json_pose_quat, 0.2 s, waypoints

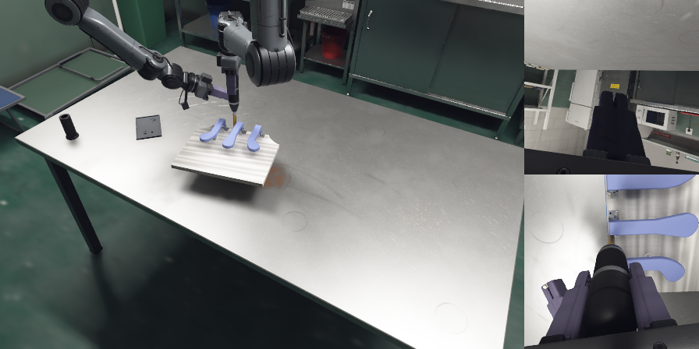R 238 -68 256, 0 1 -100, -97 -25 0, 36. L 324 4 164, 53 -70 -47, 80 60 0, 2. Base. Camera -762 -586 900, 68 28 -68, 39 -92 1
{"right": {"position": [0.238, -0.068, 0.256], "rotation": [0.002, -0.791, 0.611, 0.005], "gripper": 0.036}, "left": {"position": [0.324, 0.004, 0.164], "rotation": [0.459, 0.381, 0.769, -0.229], "gripper": 0.002}, "base": [0.000, 0.000, 0.000]}

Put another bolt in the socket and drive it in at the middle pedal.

{"right": {"position": [0.238, -0.068, 0.255], "rotation": [0.003, -0.792, 0.611, 0.005], "gripper": 0.000}, "left": {"gripper": 0.000}}
